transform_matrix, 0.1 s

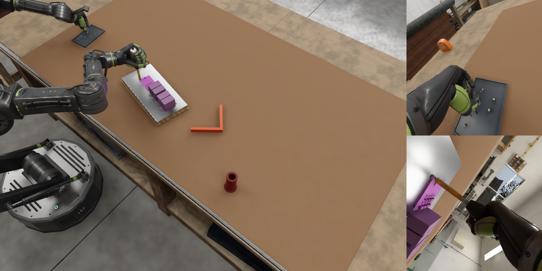R 572 -372 917, 40 -91 -11, 90 41 -11, 0, tips 37 65 102, 20 35 72, 5 34 71, -9 30 67, -20 29 65. L 634 167 780, 19 -10 -98, -66 -75 -5, 0, tips 17 -36 106, 18 -58 108, 6 -43 74, -10 -41 65, -21 -39 60. Base. Camera -36 -1171 1863, 42 35 -84, 64 -77 0
right matrix: -0.145 0.904 0.401 0.572 0.057 0.413 -0.909 -0.372 -0.988 -0.109 -0.112 0.917; gripper: 0.000; thumb: 0.037 0.065 0.102; index: 0.020 0.035 0.072; middle: 0.005 0.034 0.071; ring: -0.009 0.030 0.067; little: -0.020 0.029 0.065
left matrix: 0.729 -0.659 0.186 0.634 -0.653 -0.751 -0.101 0.167 0.206 -0.048 -0.977 0.780; gripper: 0.000; thumb: 0.017 -0.036 0.106; index: 0.018 -0.058 0.108; middle: 0.006 -0.043 0.074; ring: -0.010 -0.041 0.065; little: -0.021 -0.039 0.060
base: 0.000 0.000 0.000

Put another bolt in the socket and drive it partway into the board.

right matrix: -0.140 0.906 0.400 0.571 0.060 0.411 -0.910 -0.373 -0.988 -0.103 -0.112 0.917; thumb: 0.034 0.074 0.097; index: 0.022 0.043 0.055; middle: 0.006 0.042 0.055; ring: -0.010 0.040 0.050; little: -0.021 0.040 0.048
left thumb: 0.018 -0.037 0.106; index: 0.018 -0.057 0.107; middle: 0.006 -0.044 0.074
